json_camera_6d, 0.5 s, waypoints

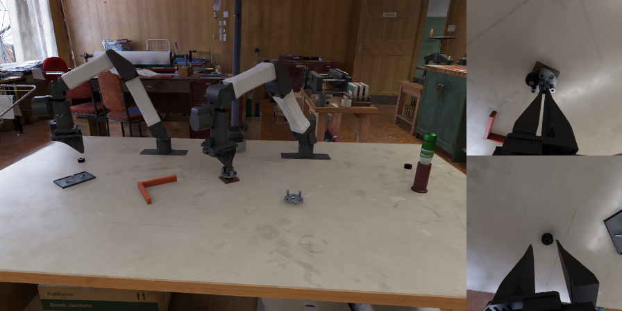R -599 -27 1296, 1 94 33, 39 30 -87, 44. L -14 31 1123, -1 94 34, 68 26 -69, 7. Camera 476, 0 -94 -35
{"right": {"position": [-0.599, -0.027, 1.296], "rotation": [0.920, -0.139, 0.367, 0.393, 0.297, -0.870], "gripper": 0.044}, "left": {"position": [-0.014, 0.031, 1.123], "rotation": [0.736, -0.221, 0.640, 0.676, 0.257, -0.690], "gripper": 0.007}}

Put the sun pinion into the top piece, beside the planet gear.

{"right": {"position": [-0.599, -0.027, 1.296], "rotation": [0.919, -0.138, 0.370, 0.395, 0.299, -0.869], "gripper": 0.044}, "left": {"position": [-0.014, 0.032, 1.125], "rotation": [0.738, -0.213, 0.640, 0.674, 0.258, -0.692], "gripper": 0.000}}
